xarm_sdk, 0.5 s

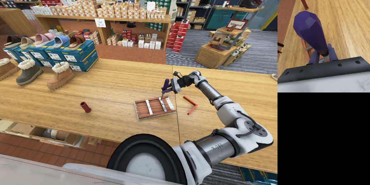R 737 -101 164, -4 77 -64, 100 5 0, 27. Base. Head 9 50. Camera 247 12 693, 64 10 -77, 16 -99 0
arm.set_servo_cartesian([737.2, -100.6, 164.1, -179.6, -50.5, 92.7])
arm.set_gripper_position(210)
base.move(0.0, 0.0, 0.0)
head.move(9.0, 49.9)

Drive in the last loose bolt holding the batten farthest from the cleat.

arm.set_servo_cartesian([736.5, -101.4, 162.0, -180.0, -50.5, 93.2])
arm.set_gripper_position(0)
base.move(0.0, -0.1, 0.0)
